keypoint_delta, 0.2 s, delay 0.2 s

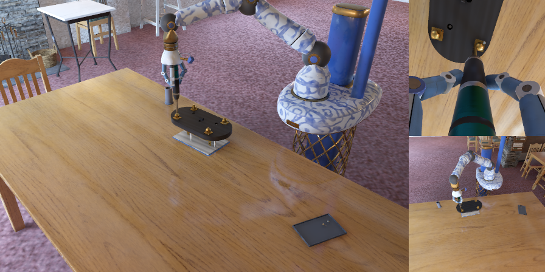R -131 669 1456, 2 100 -2, -84 0 -55, 19, tips 0 -26 145, 12 11 145, -7 7 145. Base. Camera 933, 0 54 84, 100 0 0

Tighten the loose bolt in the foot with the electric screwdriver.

R499507499503500503496500498t500530484i468477470m532479468
